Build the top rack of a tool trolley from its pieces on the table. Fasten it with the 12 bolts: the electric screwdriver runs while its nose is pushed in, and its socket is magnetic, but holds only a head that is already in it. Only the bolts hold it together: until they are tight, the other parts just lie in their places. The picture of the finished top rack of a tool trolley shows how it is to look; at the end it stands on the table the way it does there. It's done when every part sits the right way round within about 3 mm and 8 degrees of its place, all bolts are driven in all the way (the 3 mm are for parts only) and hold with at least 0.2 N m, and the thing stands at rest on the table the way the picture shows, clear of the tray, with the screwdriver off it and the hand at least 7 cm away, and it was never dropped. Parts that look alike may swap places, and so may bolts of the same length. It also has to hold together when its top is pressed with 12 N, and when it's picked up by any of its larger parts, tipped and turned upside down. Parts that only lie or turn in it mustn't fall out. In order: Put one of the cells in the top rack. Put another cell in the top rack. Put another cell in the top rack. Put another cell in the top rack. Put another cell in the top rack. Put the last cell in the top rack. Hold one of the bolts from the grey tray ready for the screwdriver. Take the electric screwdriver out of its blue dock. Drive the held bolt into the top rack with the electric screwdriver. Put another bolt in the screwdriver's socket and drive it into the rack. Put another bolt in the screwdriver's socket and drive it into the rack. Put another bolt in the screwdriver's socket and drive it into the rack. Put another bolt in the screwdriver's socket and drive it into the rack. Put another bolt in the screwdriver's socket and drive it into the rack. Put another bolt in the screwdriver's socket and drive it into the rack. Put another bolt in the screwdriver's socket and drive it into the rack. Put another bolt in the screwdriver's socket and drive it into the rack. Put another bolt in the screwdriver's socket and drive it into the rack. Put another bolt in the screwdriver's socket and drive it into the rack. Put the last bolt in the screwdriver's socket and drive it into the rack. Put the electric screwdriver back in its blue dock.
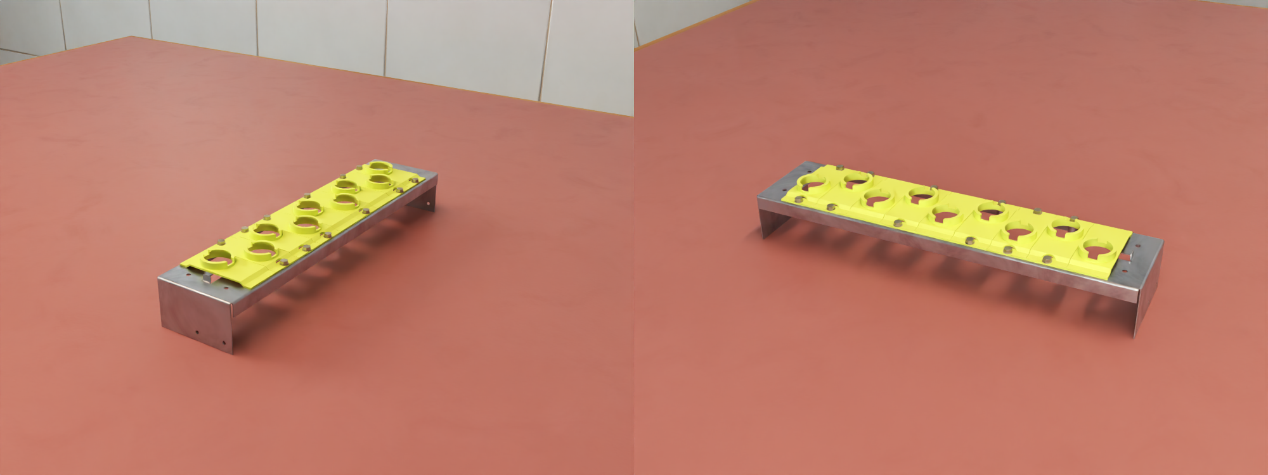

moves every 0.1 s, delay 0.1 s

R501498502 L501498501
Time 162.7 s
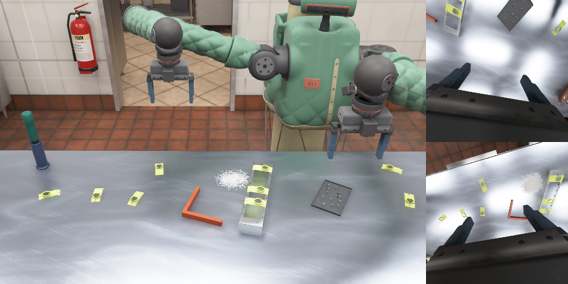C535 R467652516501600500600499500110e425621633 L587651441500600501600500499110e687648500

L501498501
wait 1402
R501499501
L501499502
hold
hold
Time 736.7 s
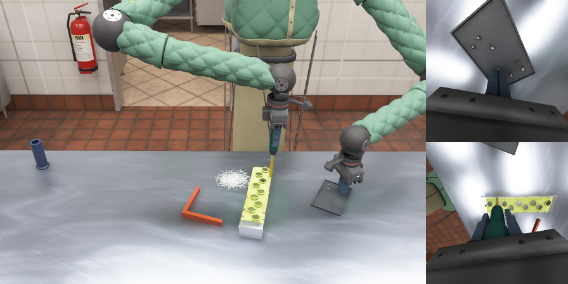C535 R548682502501600498499498400034e427596523 L607726492499600499475500597002e703656573

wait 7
R500500501
R500501501
R500503501
R499503501
R499503501 L499499501
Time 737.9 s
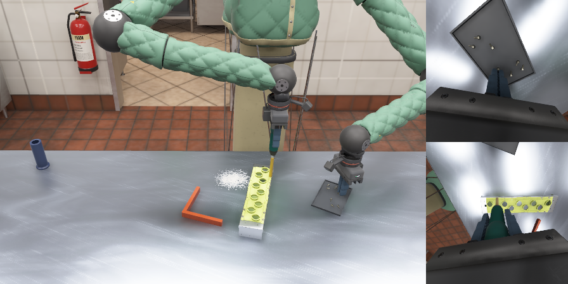C535 R548682502500600498499498400034e428596523 L607726492499600499475500597002e703656573

hold
hold
R500502501
hold
hold
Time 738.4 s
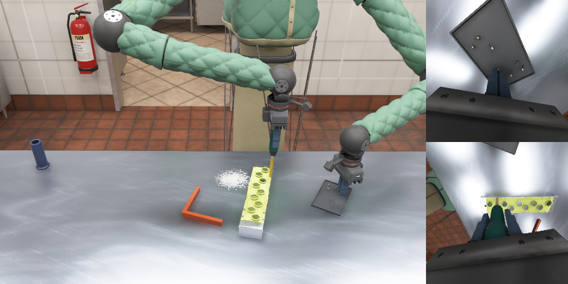C535 R548683502500600498499498400034e428596523 L607726492499600499475500597002e703656573

R499502501
hold
hold
R500502501
hold
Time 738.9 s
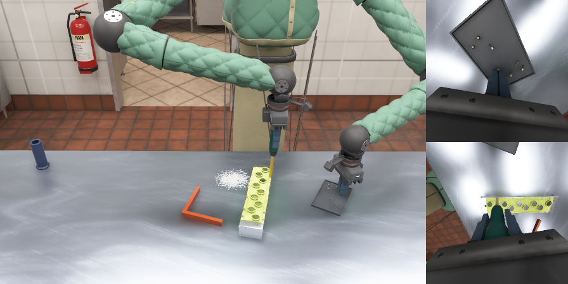C535 R548683502500600498499498400034e428596523 L607726492499600499475500597002e703656573

R500502501
R500502501
hold
hold
R499502501
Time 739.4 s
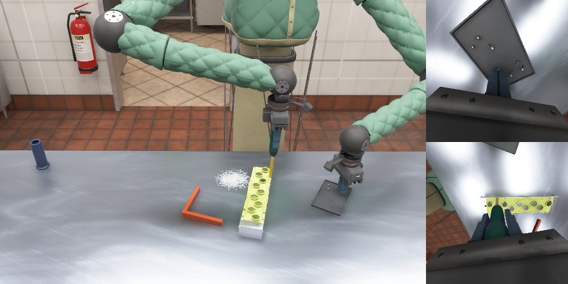C535 R548683502500600499499499400034e428596523 L607726492499600499475500597002e703656573

hold
R499502502
hold
R499502501
hold
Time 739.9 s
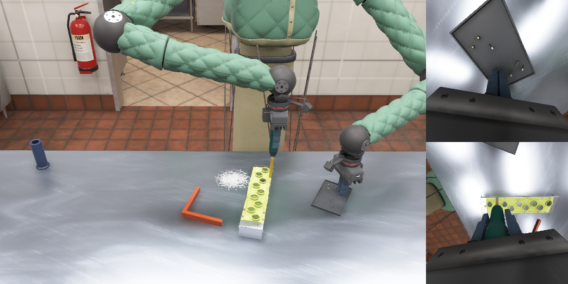C535 R548683502500600498499498400034e428596523 L607726492499600499475500597002e703656573

hold
R499502501
hold
hold
hold
